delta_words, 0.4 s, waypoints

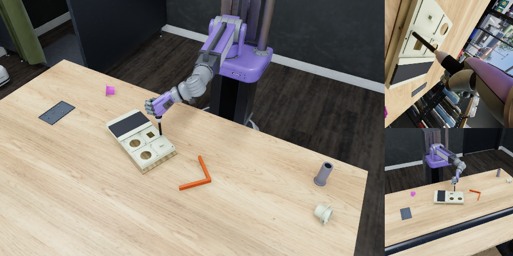R -182 828 950, -82 29 49, -40 34 -85, 0, tips 36 65 102, 19 31 74, 5 29 74, -8 26 70, -18 29 65. Base. Camera 1021, 1 71 71, 100 -1 0

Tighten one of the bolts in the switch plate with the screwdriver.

R down 4 tipaway 0t498503498i501500481m501500500r499501499l503501497 B500500500
